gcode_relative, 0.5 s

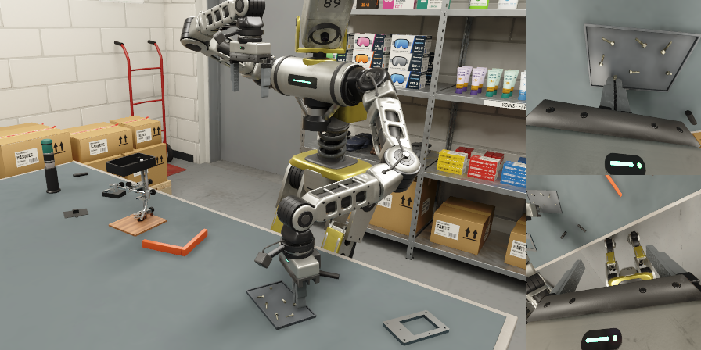R 340 29 418, -1 0 -100, 0 -100 0, 110. L 486 383 21, -8 3 -100, -39 -92 0, 2. Base. Camera 1102 949 595, -63 -71 -33, -75 66 2

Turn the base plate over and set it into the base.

T2 G91 G1 X-51.8 Y53.7 Z18.8 A-0.4 B-1.7 C1.5 S0.0
